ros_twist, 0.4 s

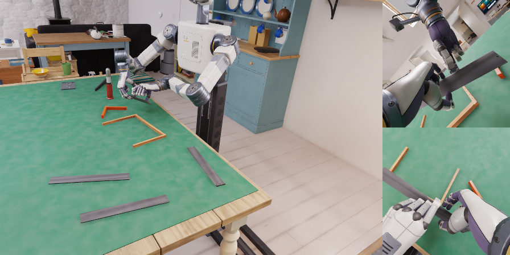R 433 -160 133, -50 37 -78, 84 -2 -55, 36, tips 15 21 124, 24 73 125, 7 72 126, -10 40 67, -21 39 60. L 438 -114 114, 60 -12 -79, -72 35 -60, 25, tips 16 -19 107, 17 -73 107, 6 -45 63, -10 -43 56, -22 -42 51. Base. Camera 1328 1113 733, -66 -59 -46, -69 72 6

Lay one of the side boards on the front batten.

right_twist: {linear: {x: 0.022, y: -0.017, z: 0.034}, angular: {x: 0.00, y: 0.00, z: 0.00}}
right_gripper: {position: 0.036}
right_thumb: {thumb_x: 0.000, thumb_y: 0.000, thumb_z: 0.000}
right_index: {index_x: 0.000, index_y: 0.000, index_z: 0.000}
right_middle: {middle_x: 0.000, middle_y: 0.000, middle_z: 0.000}
right_ring: {ring_x: 0.000, ring_y: 0.000, ring_z: 0.000}
right_little: {little_x: 0.000, little_y: 0.000, little_z: 0.000}
left_twist: {linear: {x: 0.000, y: 0.000, z: 0.000}, angular: {x: 0.00, y: 0.00, z: 0.00}}
left_gripper: {position: 0.010}
left_thumb: {thumb_x: 0.000, thumb_y: 0.000, thumb_z: 0.000}
left_index: {index_x: 0.000, index_y: 0.000, index_z: 0.000}
left_middle: {middle_x: 0.000, middle_y: 0.000, middle_z: 0.000}
left_ring: {ring_x: 0.000, ring_y: 0.000, ring_z: 0.000}
left_little: {little_x: 0.000, little_y: 0.000, little_z: 0.000}
cmd_vel: {linear: {x: 0.000, y: 0.000}, angular: {z: 0.000}}
